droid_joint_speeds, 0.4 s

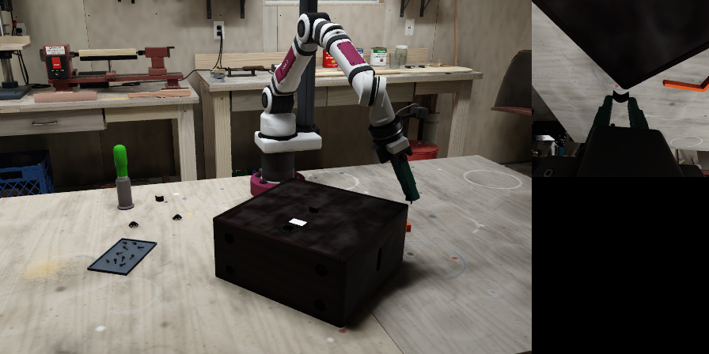R joints -7 41 78 10 70 66, 486 157 171, 4 42 -90, -100 6 -1, 23. Camera 1333 -389 553, -91 24 -34, 26 97 0

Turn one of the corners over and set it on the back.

[-0.04, 0.04, 0.00, 0.04, -0.02, 0.08, 1.00]
